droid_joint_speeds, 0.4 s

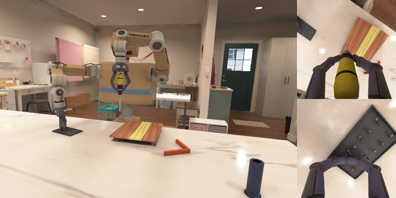R joints 98 31 -111 87 -69 10 119, 428 -250 0, -5 10 -99, 89 46 0, 0, tips 0 -8 128, 0 6 129. L joints 137 3 -104 85 -84 44 109, 375 92 270, 0 0 -100, -52 86 0, 25, tips 0 21 145, 0 -21 146. Torso joints 402. Base. Camera 1327 491 378, -96 -23 -16, -24 97 4

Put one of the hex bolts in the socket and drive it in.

[0.04, 0.01, 0.02, 0.02, -0.04, 0.02, 0.01, 1.00, 0.000, -0.001, 0.002, 0.000, 0.000, 0.000, 0.00, 0.00, 0.00, 0.00, 0.00, 0.00, 0.00, 0.92, 0.000, 0.000, 0.000, 0.000, 0.000, 0.000, 0.000, 0.000, 0.000, 0.000]
